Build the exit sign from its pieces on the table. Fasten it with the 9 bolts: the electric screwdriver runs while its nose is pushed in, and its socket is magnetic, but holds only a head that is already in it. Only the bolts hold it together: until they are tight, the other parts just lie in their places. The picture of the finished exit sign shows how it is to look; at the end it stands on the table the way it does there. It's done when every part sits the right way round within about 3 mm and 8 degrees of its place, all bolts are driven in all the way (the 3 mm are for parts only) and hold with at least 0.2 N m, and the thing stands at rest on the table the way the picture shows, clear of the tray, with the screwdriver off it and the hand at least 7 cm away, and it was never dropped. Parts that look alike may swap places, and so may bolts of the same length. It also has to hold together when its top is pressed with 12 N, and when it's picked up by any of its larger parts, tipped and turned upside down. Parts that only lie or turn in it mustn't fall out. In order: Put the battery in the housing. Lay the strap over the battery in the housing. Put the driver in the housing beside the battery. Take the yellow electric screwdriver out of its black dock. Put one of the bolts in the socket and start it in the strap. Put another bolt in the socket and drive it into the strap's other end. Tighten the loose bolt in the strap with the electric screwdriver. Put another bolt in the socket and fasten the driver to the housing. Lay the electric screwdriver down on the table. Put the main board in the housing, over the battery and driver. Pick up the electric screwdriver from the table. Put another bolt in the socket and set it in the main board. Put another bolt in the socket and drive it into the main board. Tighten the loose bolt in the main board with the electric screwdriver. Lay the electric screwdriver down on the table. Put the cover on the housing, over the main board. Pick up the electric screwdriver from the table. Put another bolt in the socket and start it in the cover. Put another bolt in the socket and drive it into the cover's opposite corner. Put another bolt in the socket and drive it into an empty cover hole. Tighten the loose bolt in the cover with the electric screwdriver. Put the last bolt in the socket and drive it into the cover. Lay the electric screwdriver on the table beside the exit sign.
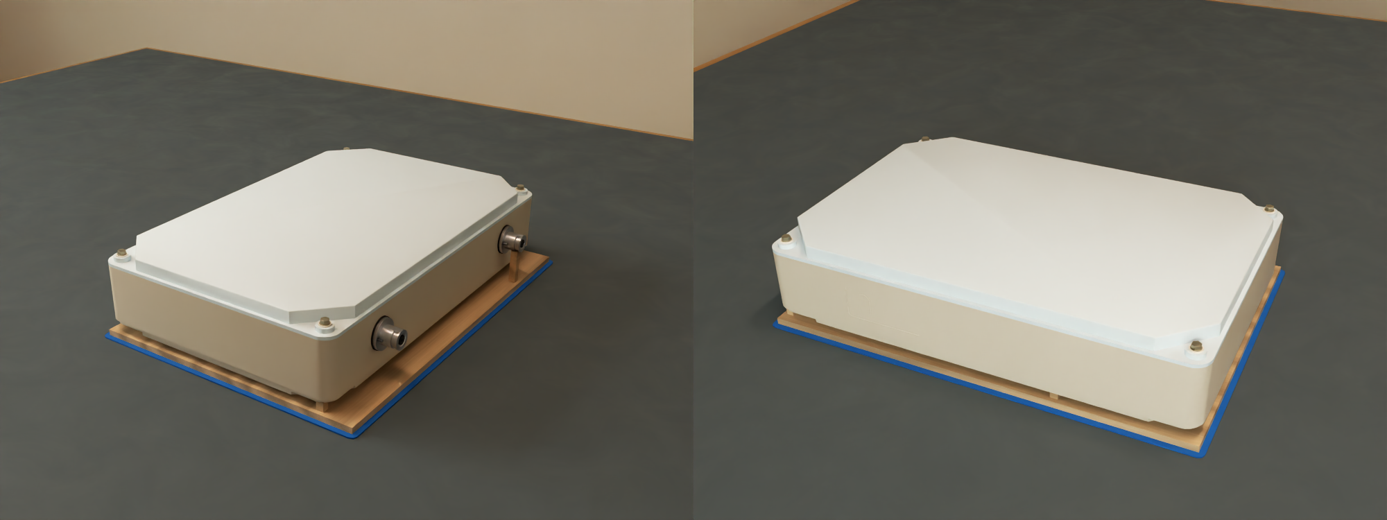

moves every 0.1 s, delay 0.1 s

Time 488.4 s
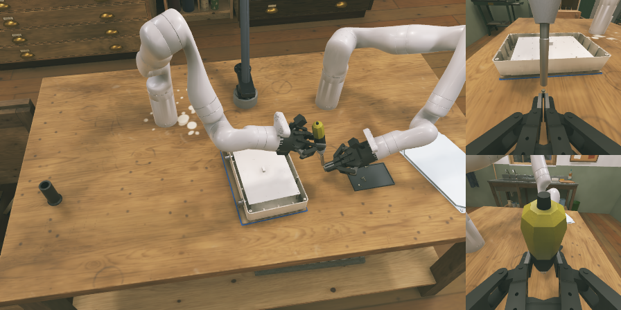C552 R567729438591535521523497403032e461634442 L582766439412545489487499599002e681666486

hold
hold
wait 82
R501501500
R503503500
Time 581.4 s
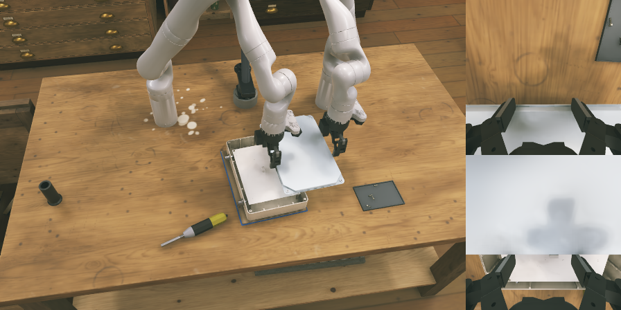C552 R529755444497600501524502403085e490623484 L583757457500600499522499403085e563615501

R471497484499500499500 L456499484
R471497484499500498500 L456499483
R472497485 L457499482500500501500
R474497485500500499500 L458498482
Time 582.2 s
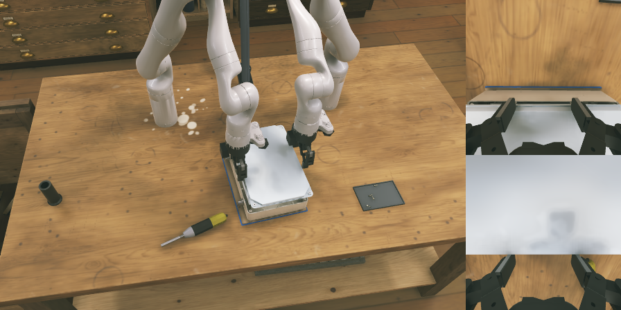C552 R503756432497600501525502403085e476619477 L557758446501600500523500403085e547623501

R503501500 L488501497
R505500500 L490500498
L491499498
hold
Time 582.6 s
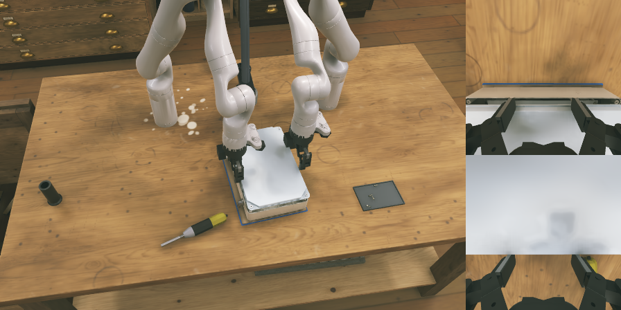C552 R501757431497600501525502403085e476619476 L555758445501600500523500403085e546624500

hold
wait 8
R507501501499500498500 L492501499
R507506502 L492506499498500501500
R507509502 L492509500
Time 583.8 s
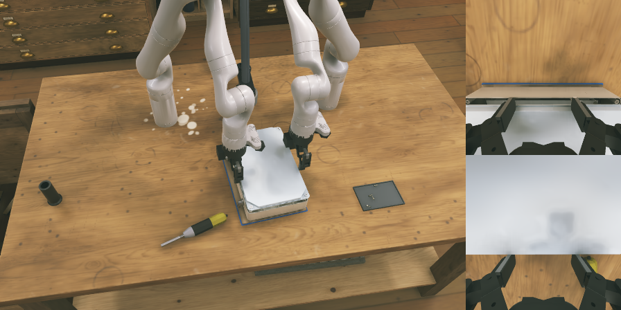C552 R501758431497600500525501403085e476619475 L555759445501600499523499403085e545624500

R506510503 L491509500
R506509502 L492507498
R507506502500500498500 L493505498
R508503502 L493503497
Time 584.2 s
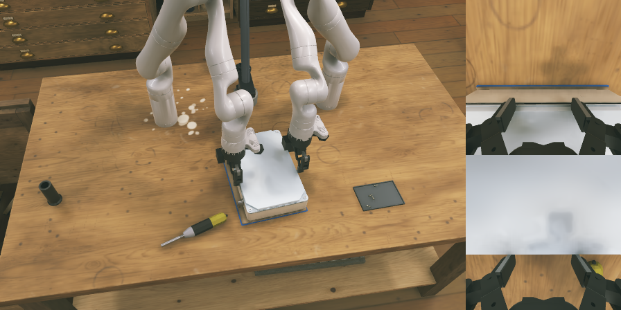C552 R501762431498600500525501403085e478620473 L554763446501600499523499403085e544625498

hold
R508501503 L493500498
hold
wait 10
R508500503 L493499498
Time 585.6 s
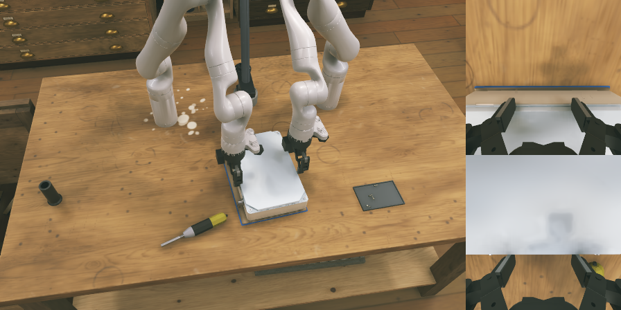C552 R501763431498600500525501403085e478621473 L554764446501600499523499403085e544626498

R509499503 L494498498
L494499498
R509500502
R508500502
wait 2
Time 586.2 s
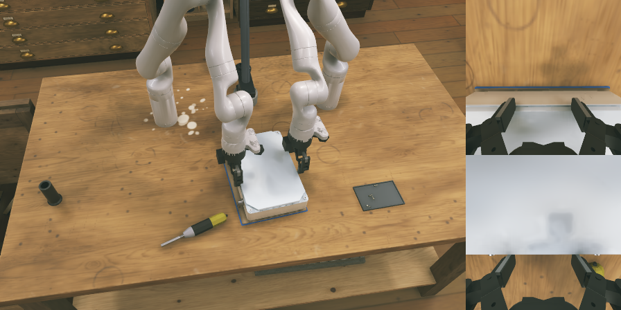C552 R501763432498600500525501403085e478621473 L555764446501600499523499403085e544626498

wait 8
L493500498
R506500502 L494500498
R505500501 L496500499
R503501501 L497500499
R500499500 L499499500
R495494499 L505494501
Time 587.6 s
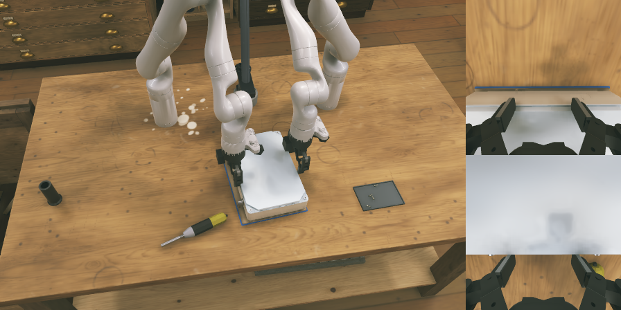C552 R501763432499600500525501403085e477621473 L555764446500600498523498403085e544626497

R490488498 L510487502
R489484497 L511483502
R492485498 L507484501e505493511
R496491499 L503490500
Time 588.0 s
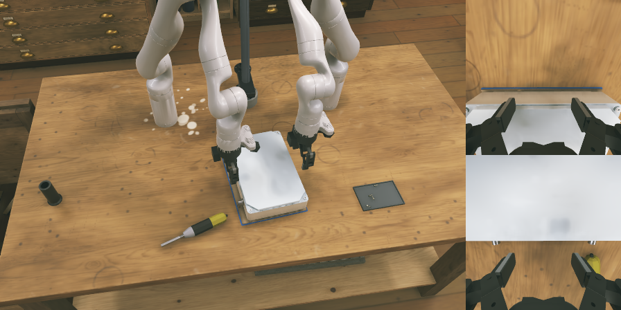C552 R498758431499600500525500403085e474618474 L558759446499600498523498403085e548622500

R498497499 L501497500
hold
hold
hold
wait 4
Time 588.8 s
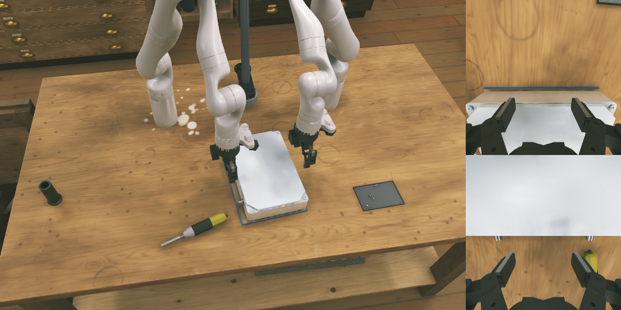C552 R497756431499600500525500403085e472617475 L559757446500600498523498403085e548622502

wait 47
R500499500500500500467 L500499500500501500460
R499494498499500501500 L502493500500502499460
R497486495499499502500 L504485499500504500460
R492488483497497506500 L510487497500509500460
R485496470495495511500 L519495494500514500460
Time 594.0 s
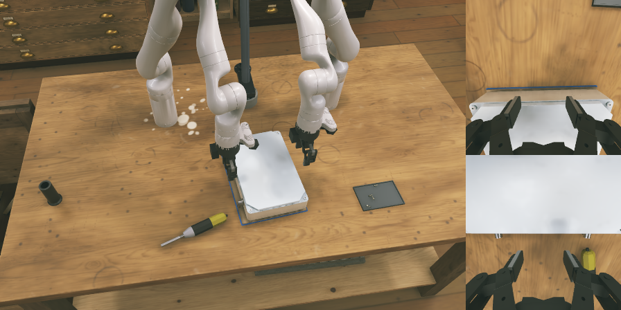C552 R496754430498600499526500403054e471616477 L559754446500600498520498402060e550620503

R480504463494494515500 L523502493500517500471
R480505461493494516500 L523504493500518500500
R479507460494494517500e529521488 L522505493501519500500
R479508460494493517500 L523505492500518500500
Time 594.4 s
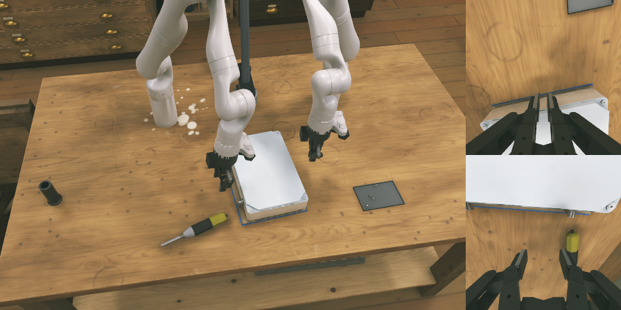C552 R489753416480597490533498406052e480621475 L568754443500600498497498400012e557618499

R477510458494493517500 L523505492500518500500
R480510459494494516500 L522506494500518500500
R481510462495495516500 L522505494500518500500
R483509467496495515500 L523505494500518500500
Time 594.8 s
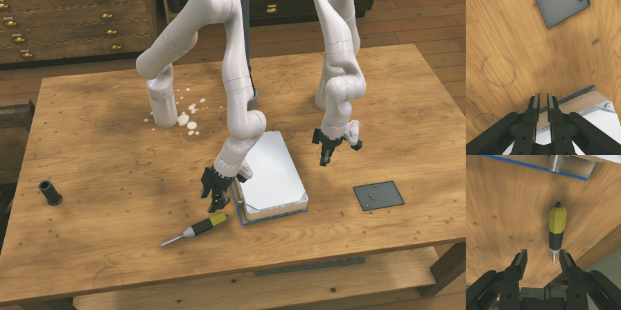C552 R480757398459589481542500409052e492632468 L578756440499600499470498405012e564618492

R488511477497496510500 L523505492500518500500
R494512489498498505500 L523506492500518500500
R499509497 L522506492500518500500
L523505492499518500500
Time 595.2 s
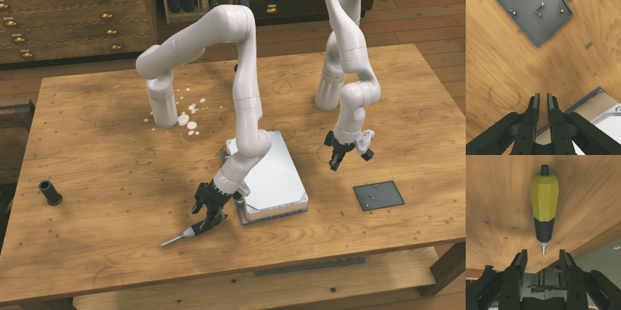C552 R475761389447581475547503412052e501642464 L588759437499600499445499417012e571619486

L523505492500518500500
L524505491500518500500
L523505491500518500500
L523504492500518500500
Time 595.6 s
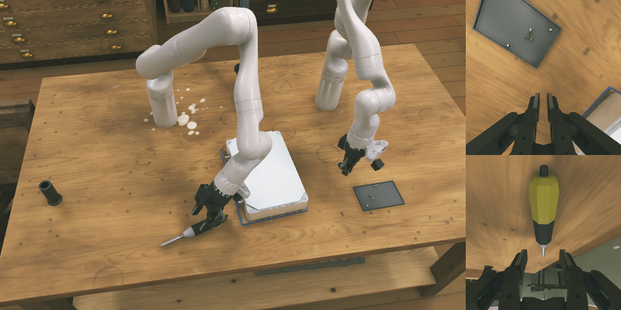C552 R475762388447581475547503412052e501643464 L598761433499600500424499435012e579620480

R500501500 L522505493500518500500
L522505492500518500500
L523505492500518500500
L523505493500518500500
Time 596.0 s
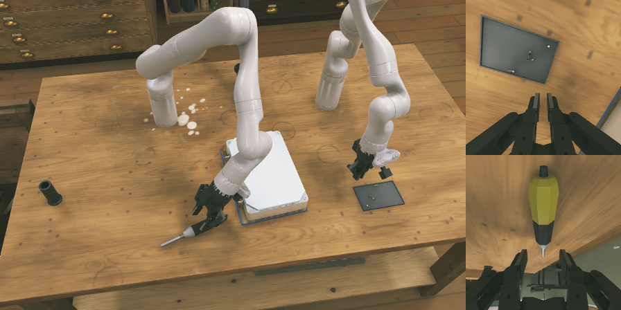C552 R475762388447581475547503412052e502643464 L608763429499600500410499457012e587622476

L522505493499518500500
L521505493500517500500
L517508494500513500500
L510511496500508501500
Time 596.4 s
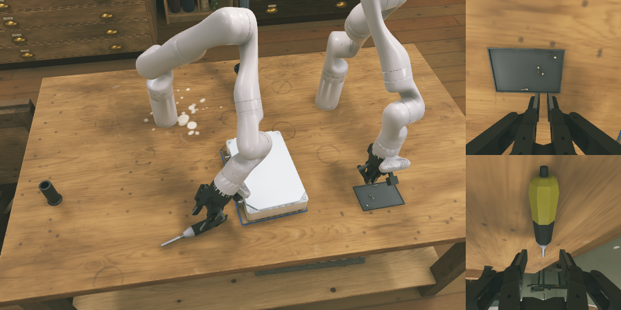C552 R475762388447581475547503412052e502643464 L618765426499600501401499483012e596624472

L504509498
L501504499
hold
hold
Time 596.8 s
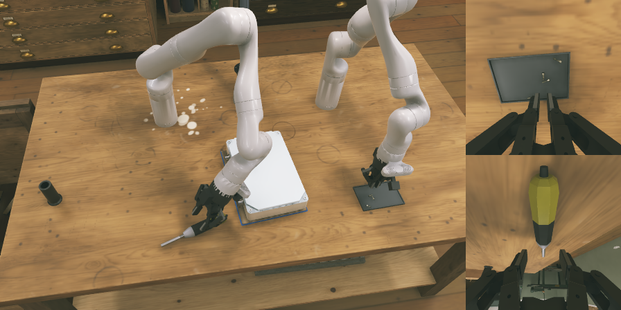C552 R475762388447581475547503412052e502643464 L620768425498600501401498490012e599626469

hold
L500499500
hold
hold
hold
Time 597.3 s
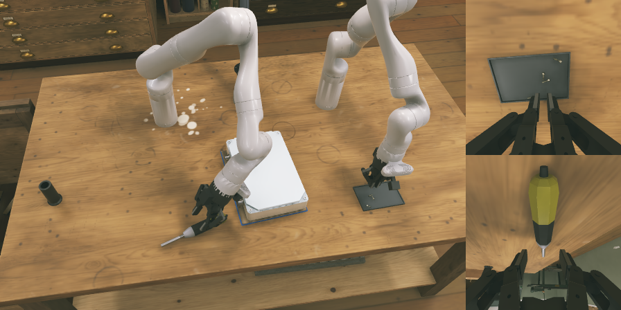C552 R475762388447581475547503412052e502643464 L620768425498600501401499490012e599626469

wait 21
R500507500
R500516500
R500522501
R501522501
R501517501
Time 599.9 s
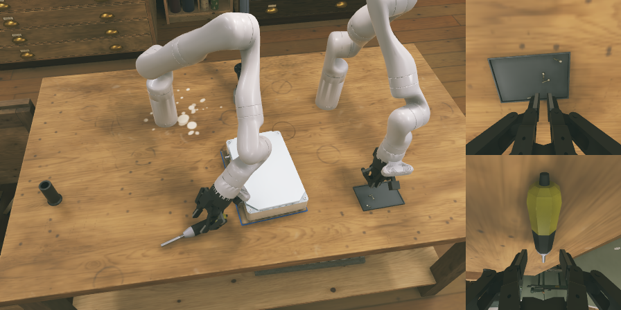C552 R475768388447581475547503412052e504646462 L620768425498600501401499490012e599626469

R501512501
R500507500
R500505501
R500503500
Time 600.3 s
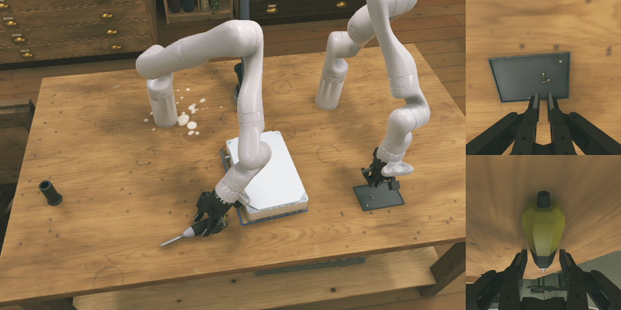C552 R476774389447581475547503412052e506650461 L620768425498600501401499490012e599626469

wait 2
R500500500500500500460
R500500500500500500460
R500500500500500500460
hold
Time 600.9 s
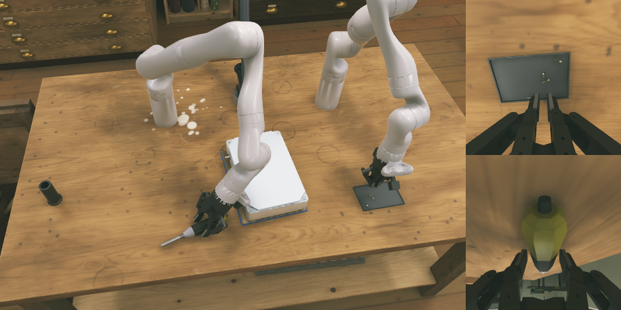C552 R476774389447581475547503412052e506651461 L620768425498600501401499490012e599626469

hold
hold
R500500500500500500466
hold
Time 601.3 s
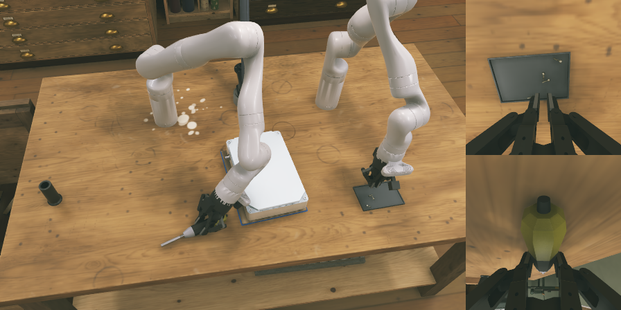C552 R476774389447581474547503412032e506651461 L620768425498600501401499490012e599626469

hold
hold
hold
hold
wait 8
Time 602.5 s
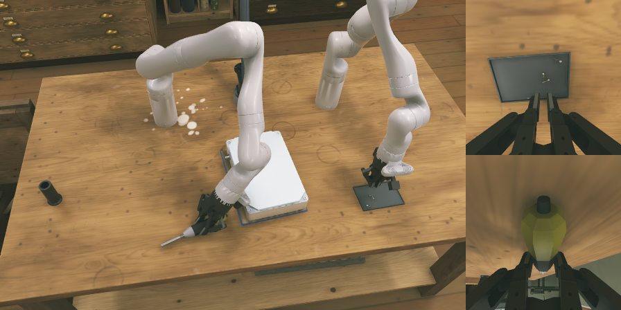C552 R476774389447581474547503412032e506651461 L620768425498600501401499490012e599626469

hold
hold
hold
hold
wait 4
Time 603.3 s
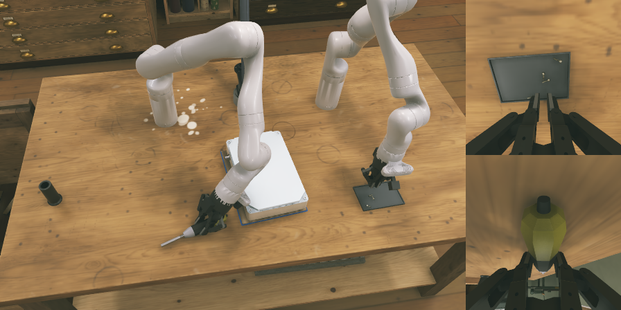C552 R476774389447581474547503412032e506651461 L620768425498600501401499490012e599626469

hold
hold
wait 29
L501502496
L502506489
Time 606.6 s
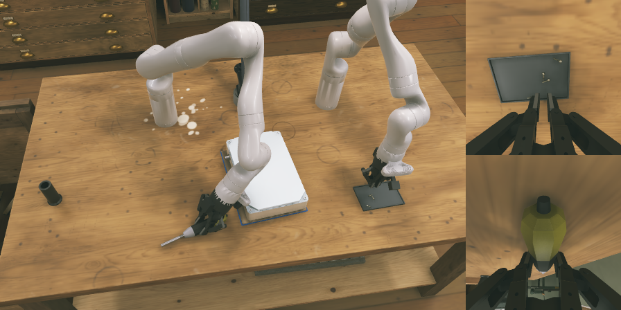C552 R476774389447581474547503412032e506651461 L620768425498600501401499490012e599626469

L502509484
L500512482
L499512484
L499512491e496511488
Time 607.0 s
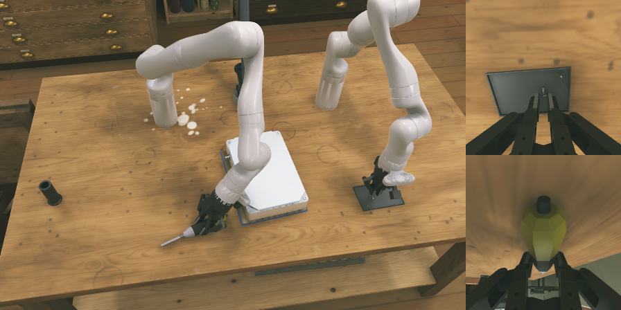C552 R476774389447581474547503412032e506651461 L621772418498600501401499490012e600630464

L500509496
L500507499
L500504499
L500503501
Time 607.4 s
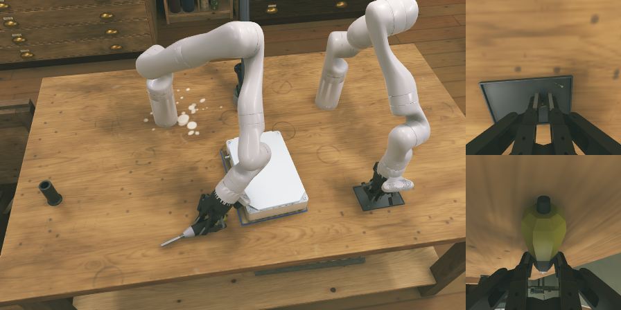C552 R476774389447581474547503412032e507651461 L621776416498600501401498490012e599633460

hold
hold
hold
L500500499500499500488
hold
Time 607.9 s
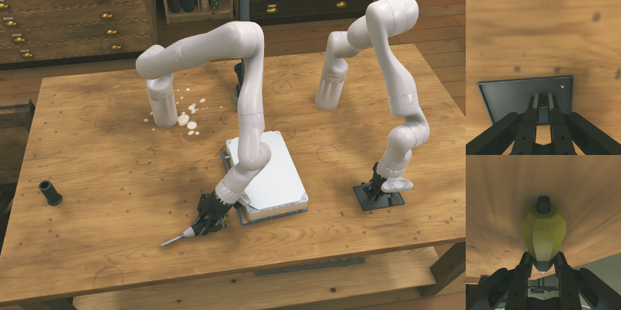C552 R476774389447581474547503412032e506651461 L621777416498600501401498490012e599634460

L500500500
hold
hold
hold
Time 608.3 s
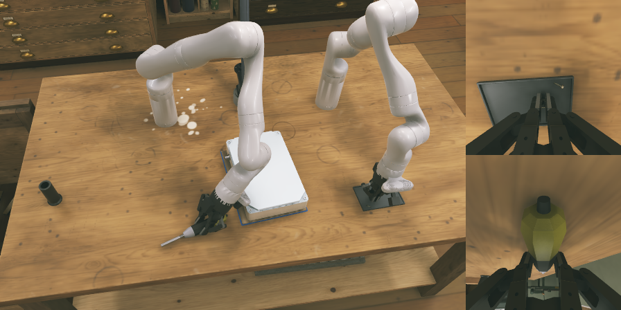C552 R476774389447581474547503412032e506651461 L621777416498600501401498489006e599634460

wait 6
L500498500500505500500
L500495500500512500500
L501494500500516500500
L504495501500518500500
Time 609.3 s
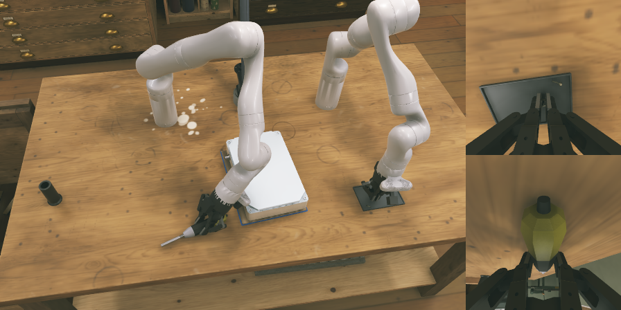C552 R476774389447581474547503412032e507651461 L621775416499600501400499500006e600633461

L506497502500519500500
L508498503500519500500
L509500504500519500500
L509500504500519500500
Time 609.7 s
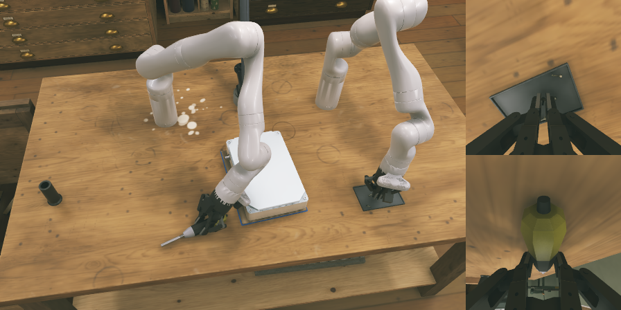C552 R476774389447581474547503412032e507651461 L623774417499600501404499528006e604632462

L509500504500519500500
L510500504500519500500
L510500503500519500500
L509501503500519501500
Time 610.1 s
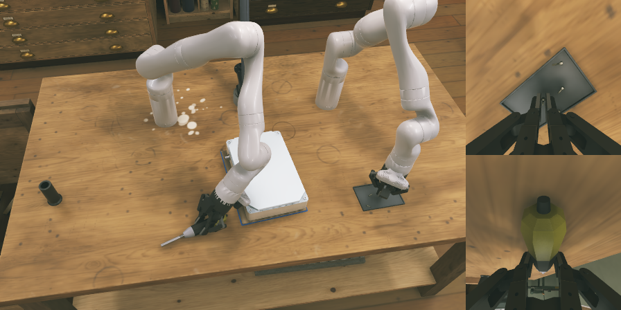C552 R476774389447581474547503412032e506651461 L627774418500600501416499554006e610631464

L507501502500518500500
L507502503500516500500
L504504502500511500500
L503506502
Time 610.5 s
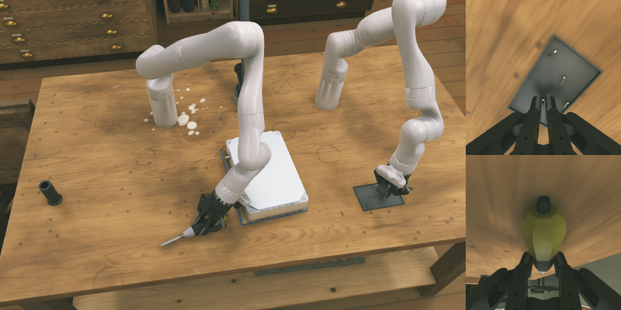C552 R476774389447581474547503412032e507651461 L630775419500600501432499574006e616631465

L501505500500501500500
L501503500
hold
hold
hold
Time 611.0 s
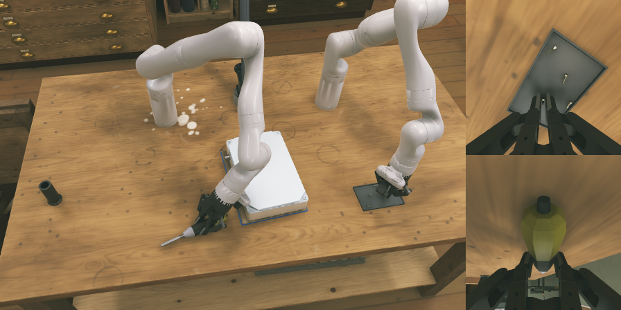C552 R476774389447581474547503412032e506651461 L631777419500600501434499575006e618632465

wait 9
L500501500500500500514
L500501500500500500510
hold
hold
hold
hold
hold
hold
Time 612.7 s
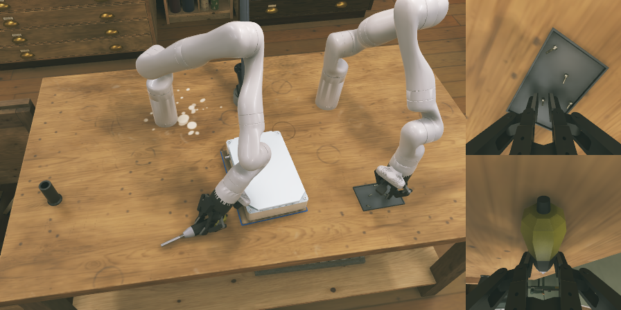C552 R476774389447581474547503412032e506651461 L631777419500600501434499575016e618632464

L498496500500501500500
L495488500500503500500
L488482500501507499500
L478481502501513498500
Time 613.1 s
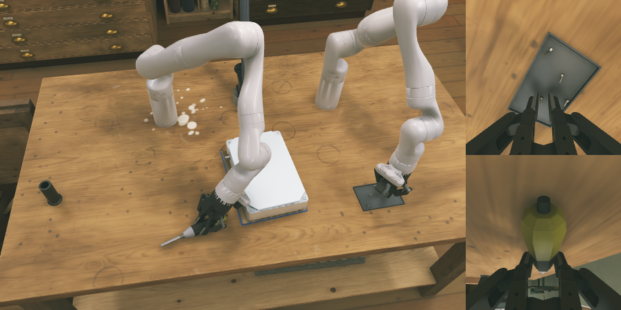C552 R476774389447581474547503412032e507651461 L629774419500600501436499577016e617631466

L473487504502515498500
L482498503501511498500
L492507502501505499500
L497506500
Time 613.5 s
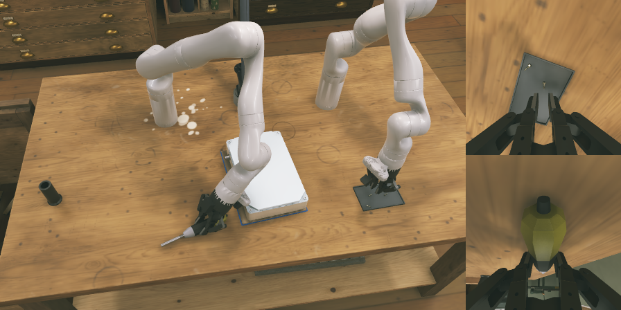C552 R476774389447581474547503412032e507651461 L621770420503600503450499587016e611627469

R500500500
hold
hold
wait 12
L500501500500501500493
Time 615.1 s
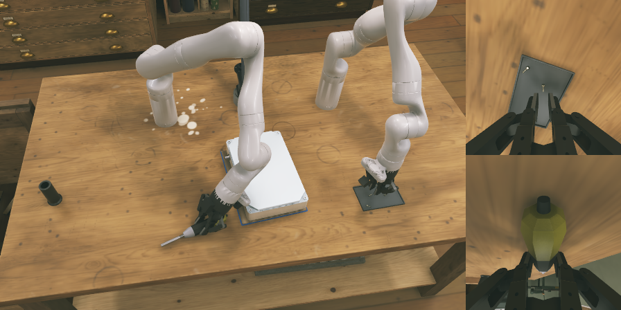C552 R476774389447581474547503412032e507651461 L620771420503600503451499587016e610628467

L500505500500503500500
L500509499500504500500
L500510500500503500500
L500509500500502500500
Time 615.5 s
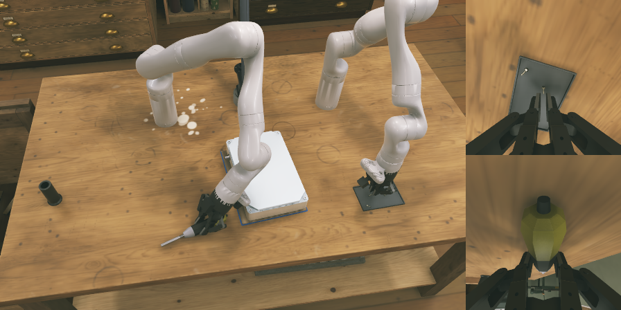C552 R476774389447581474547503412032e507651461 L620774420503600503454499589009e611629466

L501507501500502500500
L501505500
hold
L500502500
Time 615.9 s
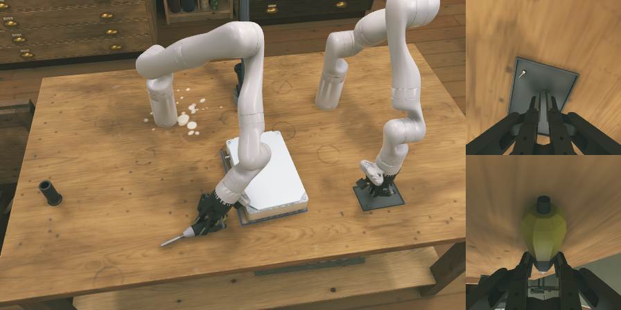C552 R476774389447581475547503412032e507651461 L620776420503600503456499590009e612631465

hold
hold
L500500500500500500491
hold
hold
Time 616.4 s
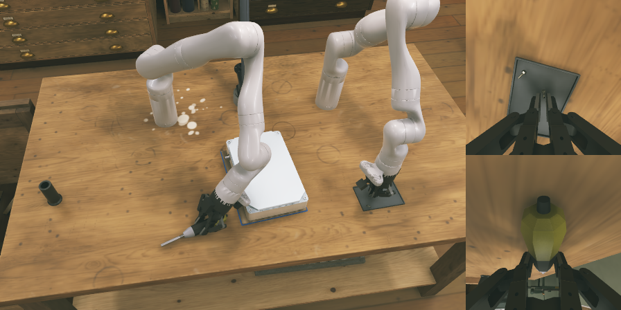C552 R476774389447581474547503412032e507651461 L620777420503600503456499590009e612631464

hold
hold
hold
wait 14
R500495500 L498495501500500501500
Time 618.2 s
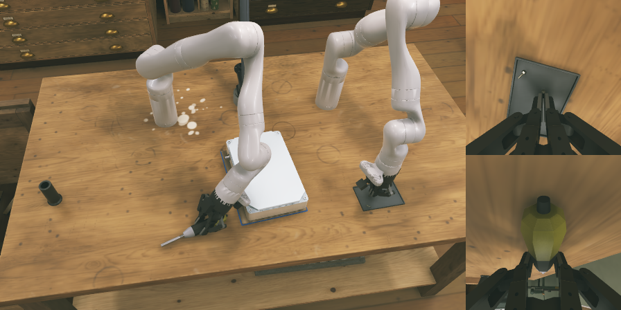C552 R476774389447581474547503412032e506651461 L620777420503600503456499590002e612631464

R500486500500500499500 L495487503500501504500
R502471500500500497500 L490483506499502509500
R505455502501501494500 L484487509498504514500
R507448504503501490500 L479493512497505518500
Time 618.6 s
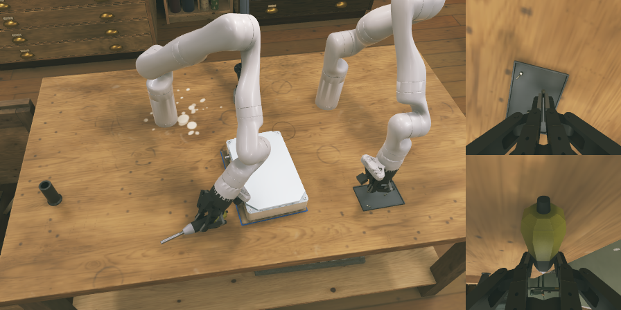C552 R476767389449583475547502412032e504646462 L617772422495600502458496591002e616628468

R510446505504501486500 L478496512496505519500
R512447505504502483500 L478497511495505520500e548507516
R514447503505502482500 L477498510495505520500
R514450504505501482500 L478498510495504520500
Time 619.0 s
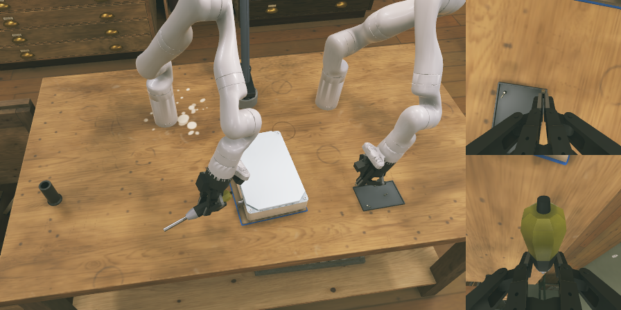C552 R480744391468592480545496411032e485627467 L608770427469595497467492594002e633629476

R516454507505501481500 L478499510495504520500
R519460510505502481500 L478498511495504520500
R522464511506502482500 L477498511494504520500
R525469513506501482500 L478498511493504520500
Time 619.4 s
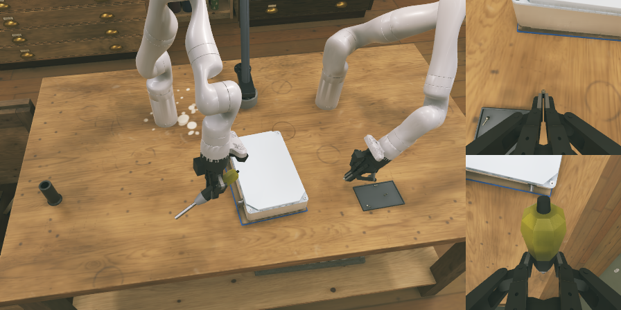C552 R487727395493599487541492409032e467617471 L598769431445583494476491597002e653637481

R529472514506501481500 L478498511493504520500
R532477517506502481500 L478498510493503519500
R535483521506502482500 L478498511493503519500
R539489523506501482500 L480497510494503517500
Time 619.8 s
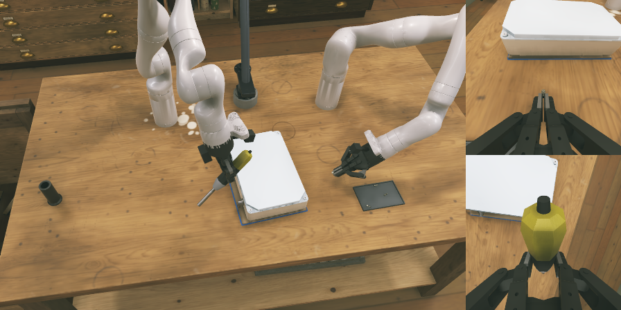C552 R499716401519598496537489408032e457613474 L588768435424564490483495598002e674653487

R543493523507501482500 L485497508495502514500
R546494523507502481500 L489498506496501510500
R547496526507502482500 L493499504497501507500
R547498527506501482500 L496500502498501504500
